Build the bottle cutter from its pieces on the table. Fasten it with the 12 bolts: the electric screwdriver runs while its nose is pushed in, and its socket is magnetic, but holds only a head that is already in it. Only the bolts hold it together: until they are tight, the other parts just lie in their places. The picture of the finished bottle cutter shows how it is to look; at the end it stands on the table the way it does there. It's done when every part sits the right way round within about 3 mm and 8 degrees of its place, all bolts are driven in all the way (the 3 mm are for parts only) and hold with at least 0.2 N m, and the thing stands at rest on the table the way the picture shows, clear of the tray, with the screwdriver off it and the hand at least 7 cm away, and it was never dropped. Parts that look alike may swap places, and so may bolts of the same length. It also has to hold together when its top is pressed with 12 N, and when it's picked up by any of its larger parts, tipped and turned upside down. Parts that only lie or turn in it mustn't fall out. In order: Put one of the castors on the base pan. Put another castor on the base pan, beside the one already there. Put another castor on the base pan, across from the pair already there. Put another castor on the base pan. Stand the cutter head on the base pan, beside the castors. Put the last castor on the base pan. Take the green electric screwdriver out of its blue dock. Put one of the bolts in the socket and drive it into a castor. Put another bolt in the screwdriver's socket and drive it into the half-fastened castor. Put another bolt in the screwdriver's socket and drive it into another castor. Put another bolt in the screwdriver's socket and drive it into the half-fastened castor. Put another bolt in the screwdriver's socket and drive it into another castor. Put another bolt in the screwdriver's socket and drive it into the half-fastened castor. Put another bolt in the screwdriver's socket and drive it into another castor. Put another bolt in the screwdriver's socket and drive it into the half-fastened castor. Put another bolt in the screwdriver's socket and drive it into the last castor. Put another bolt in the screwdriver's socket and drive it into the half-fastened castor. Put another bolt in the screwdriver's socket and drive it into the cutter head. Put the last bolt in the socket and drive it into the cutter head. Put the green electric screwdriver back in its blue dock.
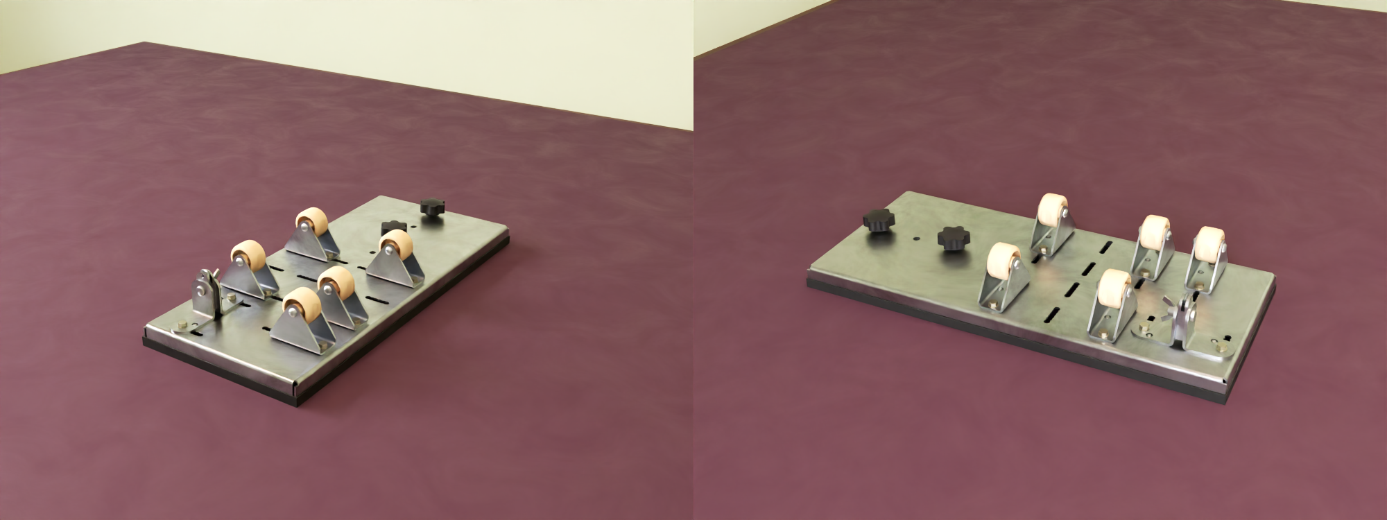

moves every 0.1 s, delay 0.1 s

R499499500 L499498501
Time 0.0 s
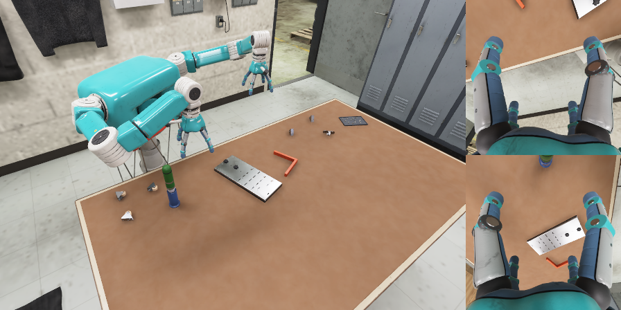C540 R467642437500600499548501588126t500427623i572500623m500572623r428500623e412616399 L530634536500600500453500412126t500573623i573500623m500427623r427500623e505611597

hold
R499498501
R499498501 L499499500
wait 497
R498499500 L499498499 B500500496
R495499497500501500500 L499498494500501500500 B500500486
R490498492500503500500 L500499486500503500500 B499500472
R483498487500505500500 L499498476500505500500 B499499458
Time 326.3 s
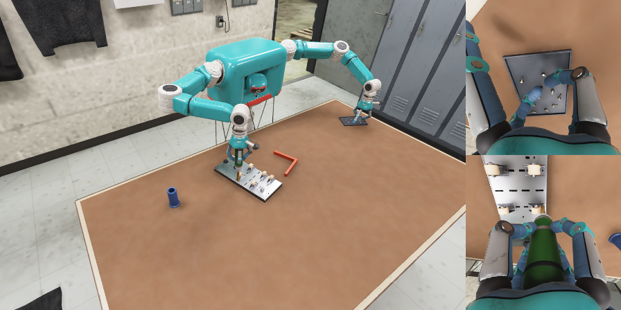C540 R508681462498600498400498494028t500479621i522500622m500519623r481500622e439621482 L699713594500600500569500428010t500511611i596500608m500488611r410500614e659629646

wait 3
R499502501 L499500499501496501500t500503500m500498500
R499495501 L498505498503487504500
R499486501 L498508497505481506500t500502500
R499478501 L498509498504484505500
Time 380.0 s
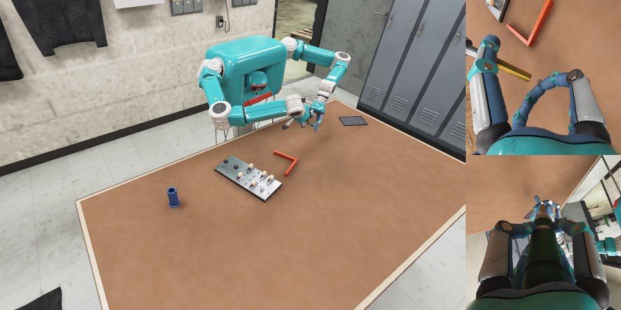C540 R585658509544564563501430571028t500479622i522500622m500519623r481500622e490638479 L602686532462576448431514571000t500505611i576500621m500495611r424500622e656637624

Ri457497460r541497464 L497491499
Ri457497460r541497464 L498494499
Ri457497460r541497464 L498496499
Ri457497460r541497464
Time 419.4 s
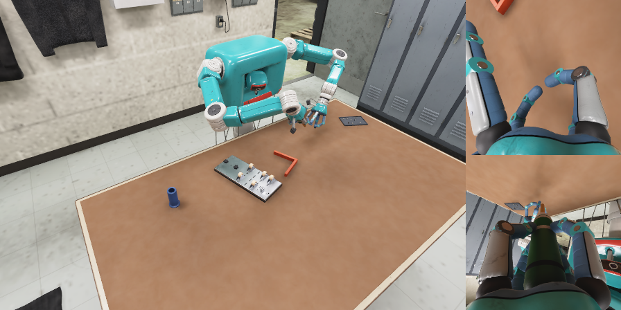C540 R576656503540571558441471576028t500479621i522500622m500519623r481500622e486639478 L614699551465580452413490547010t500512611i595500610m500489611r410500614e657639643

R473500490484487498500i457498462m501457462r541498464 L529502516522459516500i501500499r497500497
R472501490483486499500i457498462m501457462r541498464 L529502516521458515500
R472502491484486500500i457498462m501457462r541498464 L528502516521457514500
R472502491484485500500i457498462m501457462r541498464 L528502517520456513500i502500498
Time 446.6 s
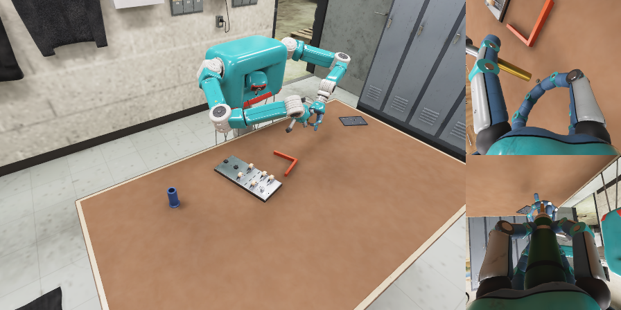C540 R584658508543563564479438575028t500479621i522500622m500520623r481500622e491642480 L602686532462576448431514571000t500505611i576500622m500494611r424500622e656638624

Ri457497462m501457462r541497464 L498495499
Ri457497462m501457462r541497464 L498496500
Ri457497462m501457462r541497464 L499497500
Ri457497462m501457462r541497464
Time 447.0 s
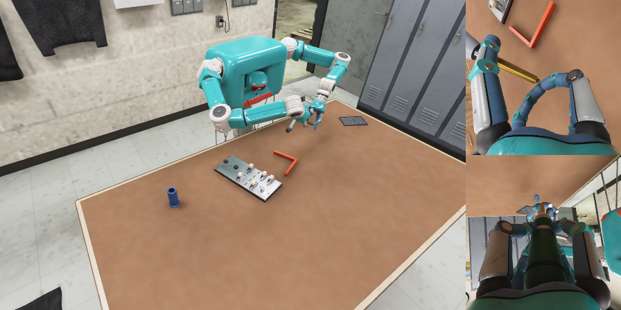C540 R584658508544563564479438575028t500479621i522500622m500520623r481500622e491642480 L601684532462576448431514571000t500505611i576500622m500494611r424500622e655637623

Ri457497462m501457462r541497464 L500498500
Ri457497462m501457462r541497464 L500498499
Ri457497462m501457462r541497464
Ri457497462m501457462r541497464
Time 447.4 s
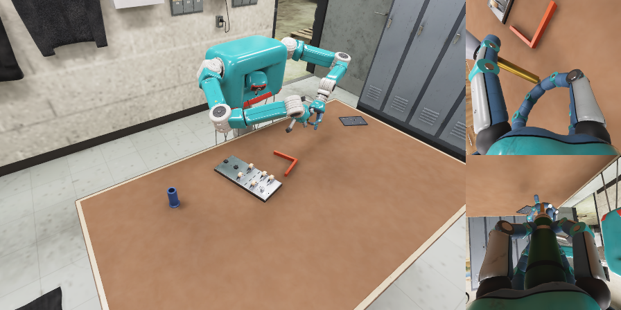C540 R584658508544563564479438575028t500479621i522500622m500520623r481500622e491642480 L601684531462576448431514571000t500505611i576500622m500494611r424500622e655637623

Ri457497462m501457462r541497464 L500498500
Ri457497462m501457462r541497464
Ri457497462m501457462r541497464 L499498501
R499498501500500501500i457497462m501457462r541497464 L499498501
Ri457497462m501457462r541497464
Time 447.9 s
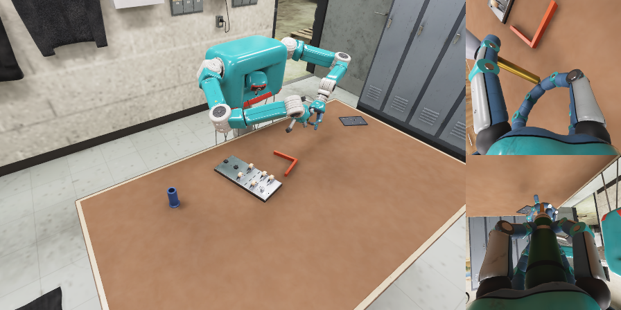C540 R584658508544563564479438575028t500479621i522500622m500520623r481500622e491642480 L601684531462576448431514571000t500505611i576500622m500494611r424500622e655637622

Ri457497462m501457462r541497464
Ri457497462m501457462r541497464
Ri457497462m501457462r541497464
Ri457497462m501457462r541497464
Ri457497462m501457462r541497464
Ri457497462m501457462r541497464
Ri457497462m501457462r541497464
Ri457497462m501457462r541497464
Ri457497462m501457462r541497464
Ri457497462m501457462r541497464
Ri457497462m501457462r541497464
Ri457497462m501457462r541497464
Ri457497462m501457462r541497464
Ri457497462m501457462r541497464
Ri457497462m501457462r541497464
Ri457497462m501457462r541497464
Ri457497462m501458462r541497464
Ri457497462m501458462r541497464
Ri457497462m501458462r541497464
Ri457497462m501457462r541497464
Ri457497462m501457462r541497464
Ri457497462m501458462r541497464
Ri457497462m501458462r541497464
Ri457497462m501458462r541497464
Ri457497462m501458462r541497464
Ri457497462m501458462r541497464
Ri457497462m501458462r541497464
Ri457497462m501458462r541497464
Ri457497462m501458462r541497464
Ri457497462m501458462r541497464
Ri457497462m501458462r541497464
Ri457497462m501458462r541497464
Ri457497462m501458462r541497464
Ri457497462m501458462r541497464
Ri457497462m501458462r541497464
Ri457497462m501458462r541497464
Ri457497462m501458462r541497464
Ri457497462m501458462r541497464
Ri457497462m501458462r541497464
Ri457497462m501458462r541497464 L499498500501499500500
Ri457497462m501458462r541497464 L498497500501498501500
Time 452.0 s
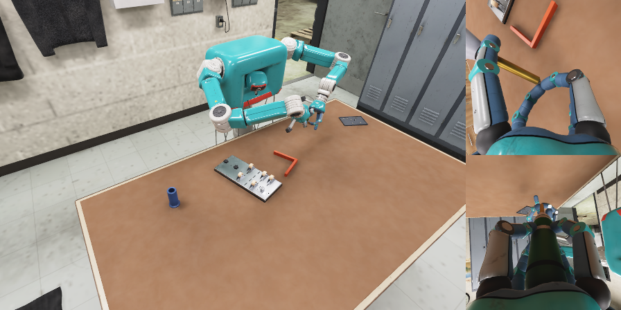C540 R584658508543563564480437575028t500479621i522500622m500520623r481500622e491642480 L601683531462576448431514571000t500505611i576500622m500494611r424500622e655637622

Ri457497462m501458462r541497464 L498497500501498502500
Ri457497462m501458462r541497464 L498498500501498502500
Ri457497462m501458462r541497464
R500498501t500530481i457497462m501458462r541497464 L499498500499500500500t500496497m500508494
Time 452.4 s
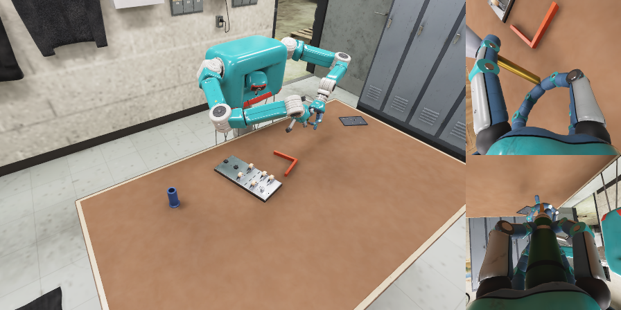C540 R584658508543563564480437575028t500479621i522500622m500520623r481500622e491641480 L601683531462577449429511569000t500505611i576500622m500494611r424500622e655637622

Ri457497462m501458462r541497464 L499497500498504497500t500499499m500503498
Rt500530480i457497462m501458462r541497464 L500497500496508494500t500501500m500499500
Ri457497462m501458462r541497464 L500498500497507495500t500502500m500498500
R499497500i457497462m501458462r541497464 L500500501t500504500m500496500
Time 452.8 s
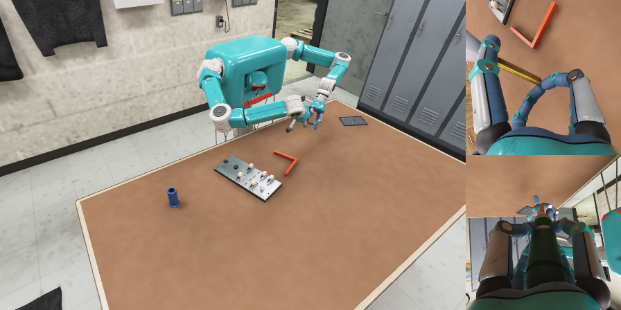C540 R584658508543564564480437575028t500479622i522500622m500520623r481500622e491641480 L601683530462577448433516573000t500506611i576500622m500494611r424500622e655637622

R497494498i457497462m501458462r541497464 L502504505t500504499m500495500
R494491494i457497462m501458462r541497464 L504508510
R493490493499499499500t500531479i457497462m501458462r541497463 L505511515t500502500i506500497r494500497
R492491492498498499500i457497462m501458462r541497463 L506514519500499501500i512500494r487500493
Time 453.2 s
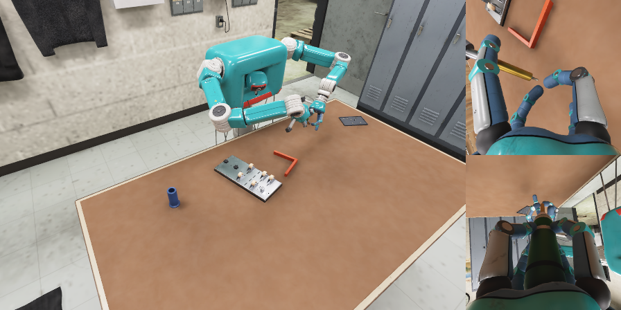C540 R583657507543564564480437575028t500479622i522500622m500520623r481500622e490641479 L602685532462577449436518574007t500510610i576500622m500490611r424500622e656638624

R490494490496497498500t500531480i457497463m501458462r541497464 L508519525501497502500t500501501i512500493r486500492
R487496487492495498500t500530480i457497463m501458462r541497464 L510523531503495503500i511500493r489500493
R480499483488491496500i457497462m501458462r541497464 L516522533507491505500i509500494r491500493
R475500479484487495500i457497462m501458462r541497464 L524518532511485507500i508500493r493500494
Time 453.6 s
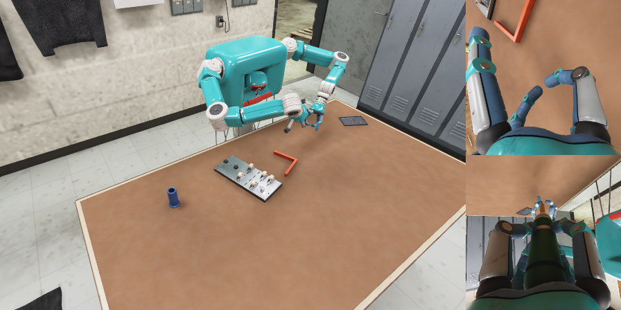C540 R579655502542567562475443578028t500479622i522500622m500520623r481500622e488638478 L605693542462577449432514572009t500511611i587500616m500489611r412500615e657641634

R472501475482484495500t500531479i457497462m501458462r541497463 L532512529515478509500
R471501473482483495500i457497463m501458462r541497464 L538507526519472510500i503500497r497500498
R470501473482482496500i457497463m501458462r541497464 L542505525520469511500
R470501473482481497500t500530480i457497463m501458462r541497464 L542504525520467510500i503500497e501484517
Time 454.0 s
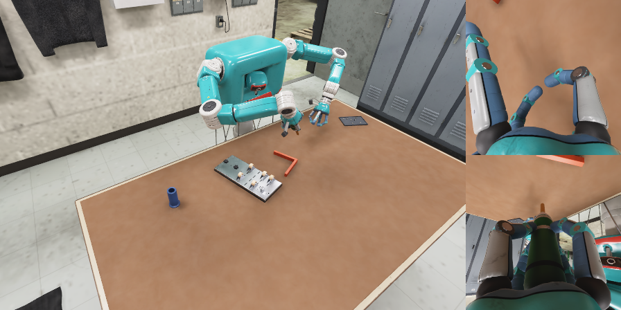C540 R568657491534578552453466582028t500479622i522500622m500520623r481500622e481634476 L619700555467583455413491548009t500511611i592500612m500489611r405500609e657638646

R471501474482480497500i457497462m501458462r541497464 L542504525520466509500i503500497
R471501474483480498500t500531479i457497462m501458462r541497463 L543504524519466508500
R471502473484480499500i457497462m501458462r541497463 L542504523518465507500i506500495
R471502473484479500500i457497463m501458462r541497464 L542503523517464506500
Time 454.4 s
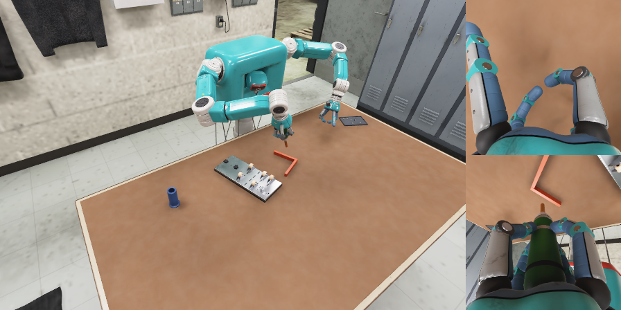C540 R555659479524589538430489570028t500479622i522500622m500520623r481500622e474630475 L638703566474590466405471494009t500511611i592500612m500489611r404500609e658632653

R470502473485478501500i457497463m501458462r541497464 L543503525516463504500i503500497
R471501474486478501500i457497462m501458462r541497463 L542503525515463503500i502500498
R471501474486478502500i457497462m501458462r541497464 L542504524515463502500r500500499
R471502474487478503500i457497462m501458462r541497464 L541504523514463501500i503500497
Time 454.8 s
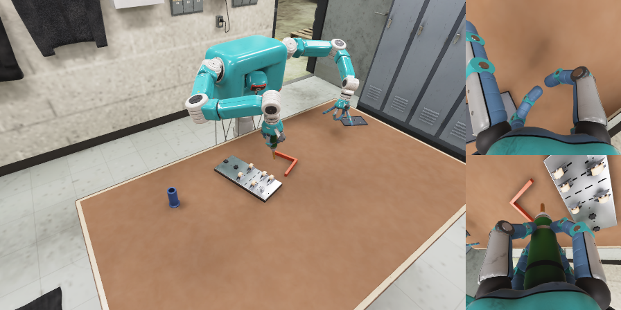C540 R542661467513596524411501545028t500479622i522500622m500520623r481500622e468627475 L657705576483596477426472439009t500511611i594500610m500489611r404500609e657629656

R471502473488477504500i457497462m501458462r541497463 L541504523513462500500r499500499e501495498
R471502474488478505500i457497462m501458462r541497464 L542505524512462499500
R474501478489480505500i457497462m501458462r541497464 L541504523510463497500i502500498
R478499482492483504500i457497462m501458462r541497464 L538503522509465496500
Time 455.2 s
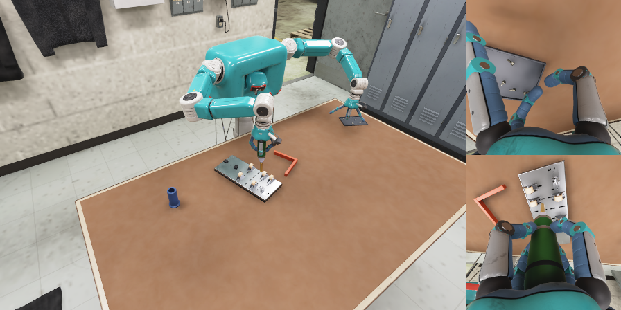C540 R529663455502600508401501513028t500479622i522500622m500520623r481500622e462625476 L675708586492599490472488405009t500511611i594500610m500489611r403500608e658628656

R484501488495488503500i457497462m501458462r541497464 L531503519507471496500
R491503493497493502500i457497462m501458462r541497464 L523503514505478497500
R496503497498497501500i457497462m501458462r541497464 L512505508503488498500
R499502500i457497462m501458462r541497464 L504506504
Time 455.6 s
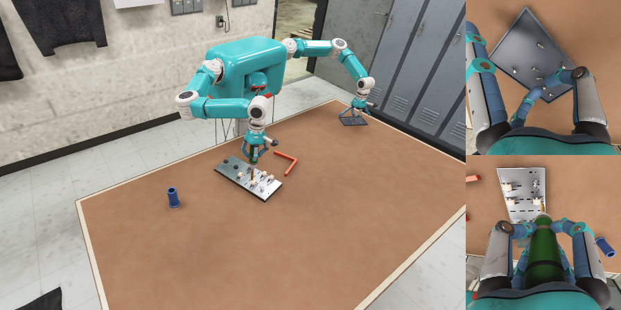C540 R522665448496600499400496494028t500479622i522500622m500520623r481500622e458624476 L689710594499600498515499401009t500511611i594500611m500489611r403500608e658628654

R499501501i457497462m501458462r541497464 L500504502i502500498
R499500501i457497462m501458462r541497464 L500502501500500500500
Ri457497462m501458462r541497464
Ri457497462m501458462r541497464
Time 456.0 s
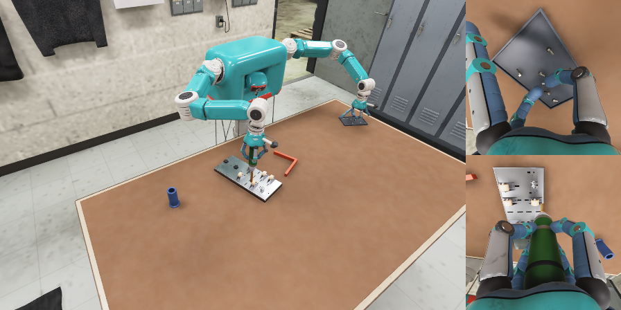C540 R522667448496600499400496494028t500479622i522500622m500520623r481500622e458625476 L691713595500600500519500402009t500511611i593500611m500489611r403500608e658630653

R500497501i457497462m501458462r541497464 Li502500498
Ri457497462m501458462r541497464
Ri457497462m501458462r541497464
Ri457497462m501458462r541497464 Li502500498
Ri457497462m501458462r541497464 Li504500496
Ri457497462m501458462r541497464
Ri457497462m501458462r541497464
Ri457497462m501458462r541497464
Ri457497462m501458462r541497464
Ri457497462m501458462r541497464
Ri457497462m501458462r541497464
Ri457497462m501458462r541497464
Ri457497462m501458462r541497464
Ri457497462m501458462r541497463
R499497501i457497462m501458462r541497463
R500502502i457497462m501458462r541497464
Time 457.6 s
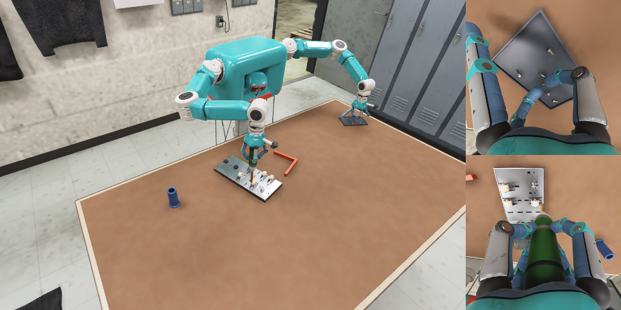C540 R522667448496600499400496494028t500479622i522500622m500520623r481500622e458625476 L691713595500600500519500402009t500511611i592500612m500489611r403500608e658630653

R501508503i457497462m501458462r541497464
R501512503i457497462m501458462r541497464
R500511502i457497462m501458462r541497463
R500508501i457497462m501458462r541497463
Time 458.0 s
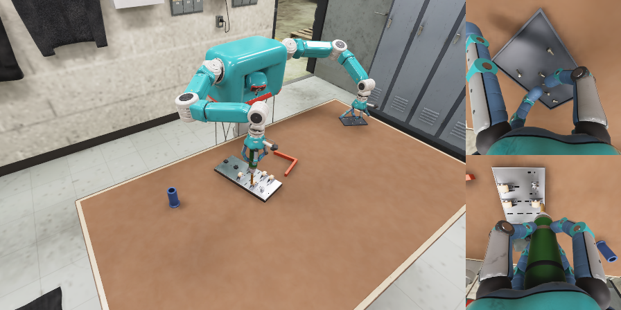C540 R522671448496600499400496494028t500479622i522500622m500520623r481500622e458627476 L691713595499600500519500402009t500511611i592500612m500489611r403500608e658630653

R499506501i457497462m501458462r541497463
R500503501i457497462m501458462r541497464
R500501501i457497462m501458462r541497463
R500500501i457497462m501458462r541497463
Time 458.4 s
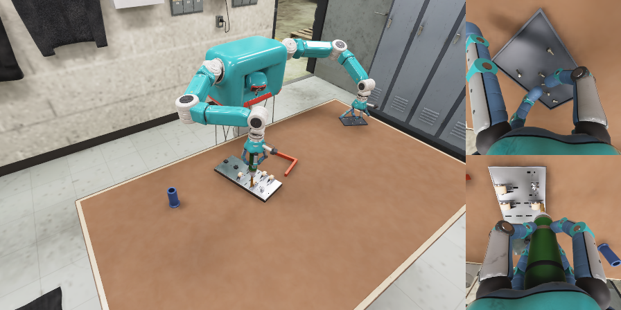C540 R522676449496600499400496494028t500479622i522500622m500520623r481500622e458629477 L691713595499600500519500402009t500511611i592500612m500489611r403500608e658630653

R499499501i457497462m501458462r541497463
R499498501i457497462m501458462r541497463
R499498501i457497462m501458462r541497463
R499499501i457497462m501458462r541497463
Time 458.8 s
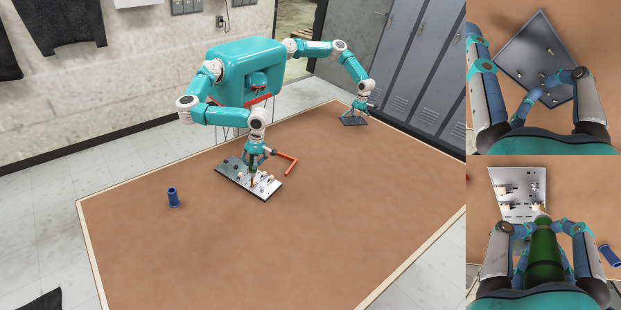C540 R523677449496600499400496494028t500479622i522500622m500520623r481500622e458629477 L691713595499600500519500402009t500511611i592500612m500489611r403500608e658630653

R499500501i457497462m501458462r541497463
R500499501i457497462m501458462r541497463
R500498501i457497462m501458462r541497463
Ri457497462m501458462r541497463
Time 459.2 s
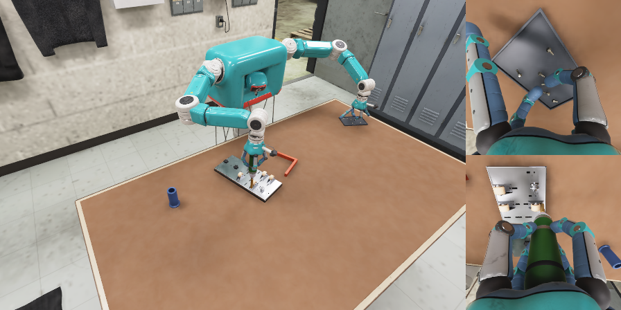C540 R522678449496600499400496494028t500479622i522500622m500520623r481500622e458630477 L691713595500600500519500402009t500511611i592500612m500489611r403500608e658630653

Ri457497462m501458462r541497463
Ri457497462m501458462r541497463
Ri457497462m501458462r541497463
R500498501i457497462m501458462r541497463
R500501501i457497462m501458462r541497463
R499503501i457497462m501458462r541497463
R499504501t500530480i457497462m501458462r541497463
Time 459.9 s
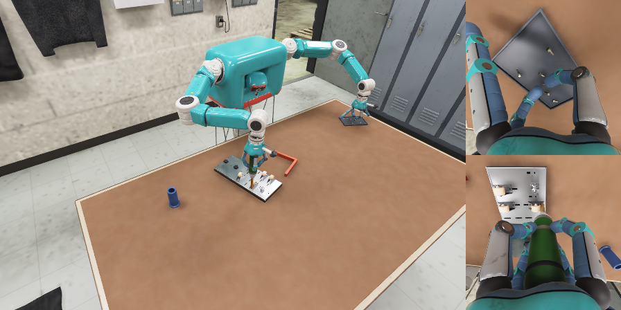C540 R523679449496600499400496494028t500479622i522500622m500520623r481500622e458630477 L691713595500600500519500402009t500511611i592500612m500489611r403500608e658630653

R499505501i457497462m501458462r541497463
Ri457497462m501458462r541497463
R499504501t500531480i457497463m501458462r541496464
Ri457497463m501458462r541496464
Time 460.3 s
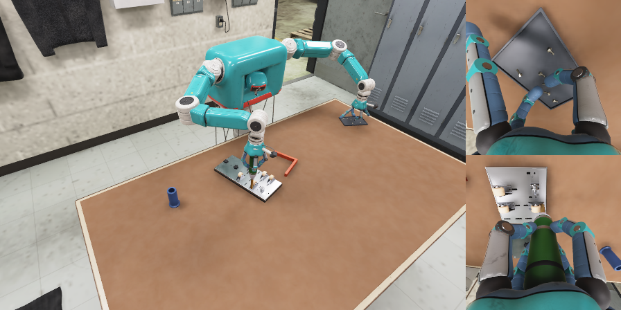C540 R523679449497600498400496494028t500479622i522500622m500520623r481500622e458630477 L691713595500600500519500402009t500511611i592500612m500489611r403500608e658630653

R499505500i457497462m501458462r541496463
Rt500530480i457497462m501458462r541496463
Ri457497462m501458462r541496463
R499505501i457497463m501458462r541496464
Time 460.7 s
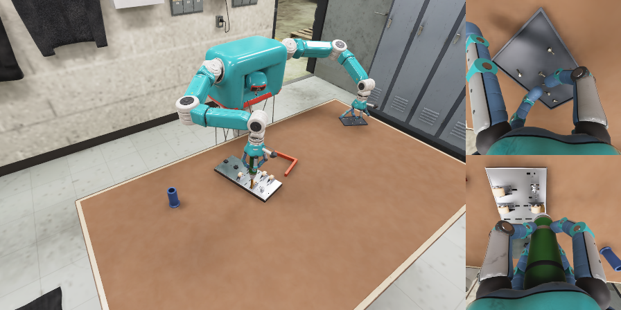C540 R523680449497600498400496494028t500479622i522500622m500520623r481500622e458631477 L691713595500600500519500402009t500511611i592500612m500489611r403500608e658630653

Ri457497463m501458462r541496464
Ri457497463r541496464
R498505501i457497463r541496464
Ri457497463r541496464
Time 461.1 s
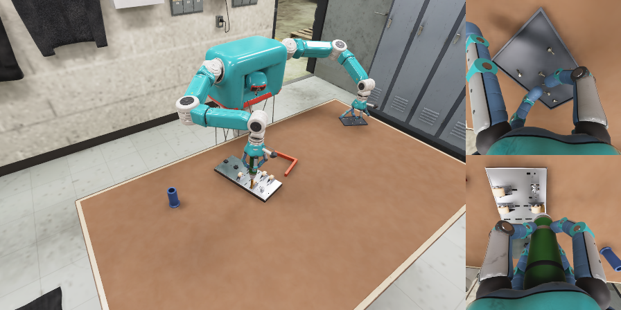C540 R523680449497600498400496494028t500479622i522500622m500520623r481500622e458631477 L691713595499600500519500402009t500511611i592500612m500489611r403500608e658630653

Ri457497463m501458462r541496464
R499506500i457497463m501458462r541496464
Ri457497463r541496464
Ri457497462m501458462r541496464
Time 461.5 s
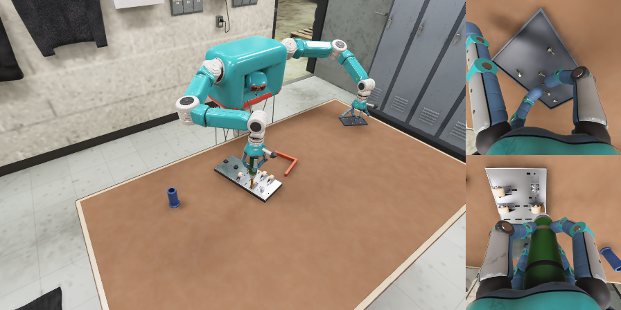C540 R523680449497600498400497494028t500479622i522500622m500520623r481500622e458631477 L691713595500600500519500402009t500511611i592500612m500489611r403500608e658630653

R498505501i457497463m501458463r541496464
Ri457497463m501458463r541496464
Ri457496463m501458463r541496464
Ri457496463m501458463r541496464
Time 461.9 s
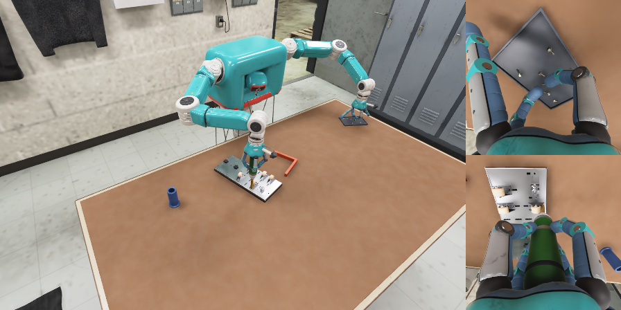C540 R523680449497600498400497494028t500479622i522500622m500520623r481500622e458631477 L691713595500600500519500402009t500511611i592500612m500489611r403500608e658630653

R499506501i457496463m501458463r541496464
Ri457496463m501458463r541496464
Ri457496463m501458463r541496464
Ri457496463m501458463r541496464
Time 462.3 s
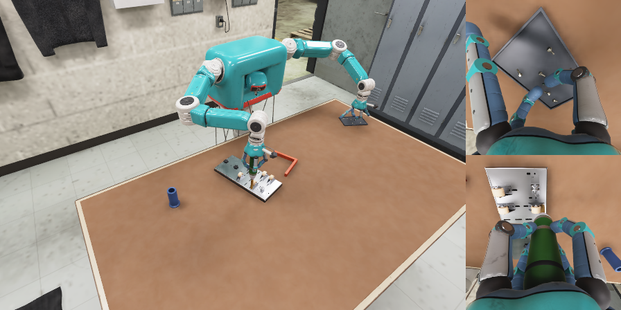C540 R523680449497600498400497494028t500479622i522500622m500520623r481500622e458631477 L691713595500600500519500402009t500511611i592500612m500489611r403500608e658630653

Ri457496463m501458463r541496464
R498506501i457496463m501458463r541496464
Ri457496463m501458463r541496464
Ri457496463m501458463r541496464
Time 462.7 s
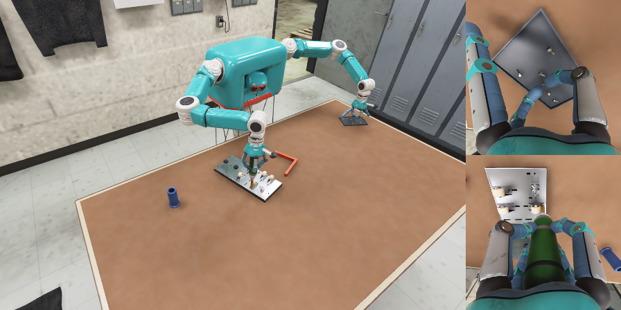C540 R523680449497600498400497494028t500479622i522500622m500520623r481500622e458631477 L691713595500600500519500402009t500511611i592500612m500489611r403500608e658630653

Ri457496463m501458463r541496464
Ri457496463m501458463r541496464
Ri457496463m501458463r541496464
Ri457496463m501458463r541496464
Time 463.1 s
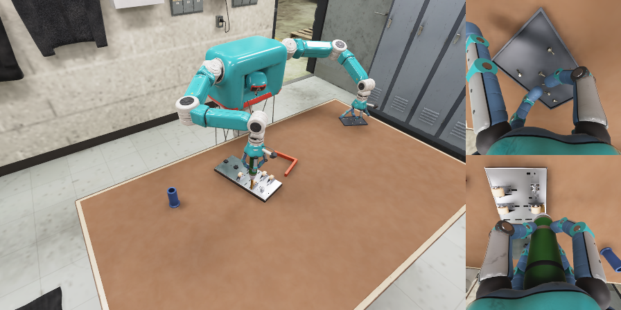C540 R523680449497600498400497494028t500479622i522500622m500520623r481500622e458631477 L691713595500600500519500402009t500511611i592500612m500489611r403500608e658630653

Ri457496463m501458463r541496464
R499506501i457496463m501458463r541496464
Ri457496463m501458463r541496464
Ri457496463m501458463r541496464
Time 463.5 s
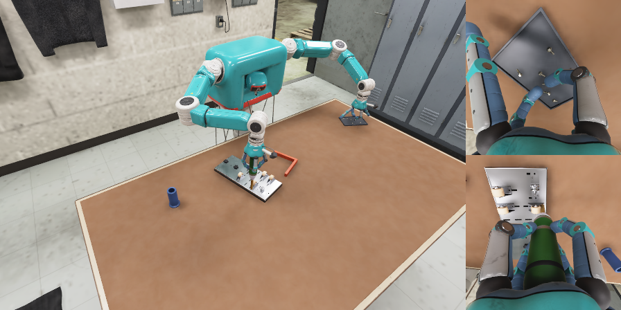C540 R523681449497600498400497493028t500479622i522500622m500520623r481500622e458631477 L691713595500600500519500402009t500511611i592500612m500489611r403500608e658630653

Ri457496463m501458463r541496464
Ri457496463m501458463r541496464
Ri457496463m501458463r541496464
Ri457496463m501458463r541496464
Ri457496463m501458463r541496464
Ri457496463m501458463r541496464
Ri457496463m501458463r541496464
Ri457496463m501458463r541496464
Ri457496463m501458463r541496464
Ri457496463m501458463r541496464
Ri457496463m501458463r541496464
Ri457496463m501458463r541496464
Ri457496463m501458463r541496464
Ri457496463m501458463r541496464
Ri457496463m501458463r541496464
Ri457496463m501458463r541496464
Ri457496463m501458463r541496464
Ri457496463m501458463r541496464
Ri457496463m501458463r541496464
Ri457496463m501458463r541496464
Ri457496463m501458463r541496464
Ri457496463m501458463r541496464
Ri457496463m501458463r541496464
Ri457496463m501458463r541496464
Ri457496463m501458463r541496464
Ri457496463m501458463r541496464
Ri457496463m501458463r541496464
R498503501i457496463m501458463r541496464 L499500500
R498496501i457496463m501458463r541496464 L499505500
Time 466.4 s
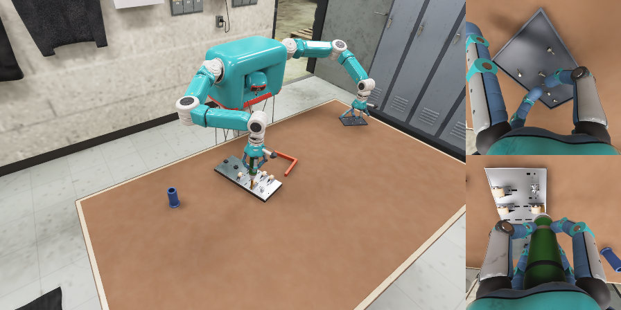C540 R523681449497600498400497494028t500479622i522500622m500520623r481500622e458631477 L691713595500600500519500402009t500511611i592500612m500489611r403500608e658630653

R499487501i457496463m501458463r541496464 L499510501500499500500
R499479501i457496463m501458463r541496464 L499510501
R500470501t500531479i457496462m501458463r541496464 L499507501
R499473501i457496462m501458463r541496464 L499505502
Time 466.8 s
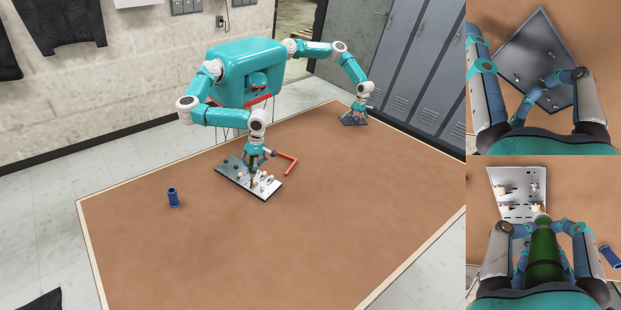C540 R523677448496600499400496494028t500478622i522500622m500520623r481500622e458629477 L690717595499600500520500402009t500511611i592500612m500489611r403500608e658632652

R499479500i457496462m501458463r541496464 L500504501
R499485500t500531480i457496462m501458463r541496464 L500503501
R500489501i457496462m501458463r541496464 L499501501t500495500m500504500
R500492501i457496463m501458463r541496464 Lm500504501
